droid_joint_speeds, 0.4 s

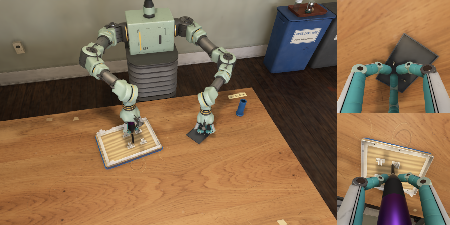R joints 104 23 -113 67 -102 96 -75, 619 -192 160, 1 -3 -100, -8 -100 3, 24, tips 0 -22 144, 17 9 144, -17 9 144. L joints 81 30 -93 75 -131 96 -66, 605 215 28, 8 7 -99, 11 -99 -6, 12, tips 0 14 133, 12 -7 132, -12 -7 133. Torso joints 301. Base. Camera 1464 -190 1165, -67 15 -73, 20 98 2

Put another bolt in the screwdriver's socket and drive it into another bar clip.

[-0.02, 0.01, 0.00, 0.02, -0.01, -0.02, 0.02, 0.94, 0.000, 0.000, 0.000, 0.000, 0.000, 0.000, 0.000, 0.000, 0.000, 0.00, 0.00, 0.00, 0.00, 0.00, 0.00, 0.00, 0.92, 0.000, 0.000, 0.000, 0.000, 0.000, 0.000, 0.000, 0.000, 0.000, 0.000, 0.000, 0.000, 0.000]
